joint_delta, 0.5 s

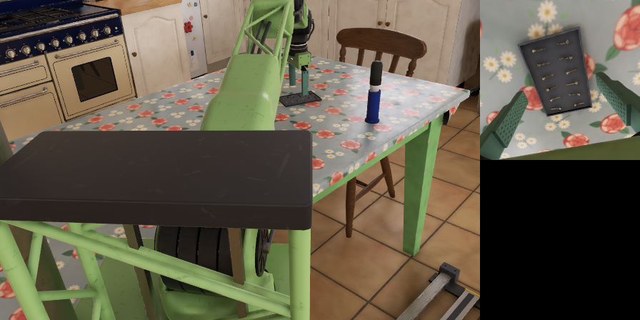R joints 5 68 48 0 64 -120, 1147 -93 51, 0 0 -100, 90 43 0, 104. Torso joints 609. Base. Camera -398 -136 633, 85 16 -50, 14 -99 -7

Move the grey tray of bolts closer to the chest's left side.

R500512510500478500500 B500500500
